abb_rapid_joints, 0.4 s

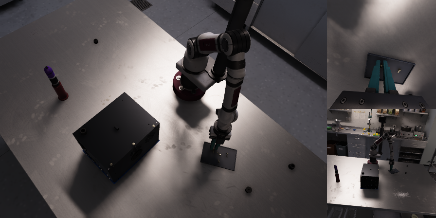R joints -65 35 129 -20 11 38, 153 299 17, 10 9 -99, -66 75 1, 8. Camera 618 413 1078, -35 -33 -88, -73 68 4
MoveAbsJ [-65.0,35.1,128.7,-20.1,10.7,38.1], vmax, fine, tool0;
g_MoveTo 8.2;

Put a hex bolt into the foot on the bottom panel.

MoveAbsJ [-60.1,23.2,129.0,-11.9,23.5,18.3], vmax, fine, tool0;
g_MoveTo 0.1;
